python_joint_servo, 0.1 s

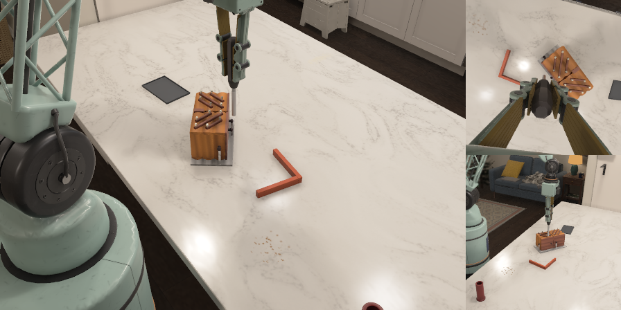R joints 18 19 128 -2 34 17, 547 -174 274, -1 -1 -100, 55 83 -2, 28. Torso joints 111. Base. Camera -384 -426 822, 73 20 -65, 26 -97 0
arm.servo_j([0.316, 0.328, 2.230, -0.033, 0.593, 0.293])
arm.gripper.move(0.028)
torso.move(0.111)
base.move(0.000, 0.000, 0.000)

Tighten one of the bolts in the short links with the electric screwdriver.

arm.servo_j([0.307, 0.332, 2.222, -0.003, 0.587, 0.243])
arm.gripper.move(0.000)
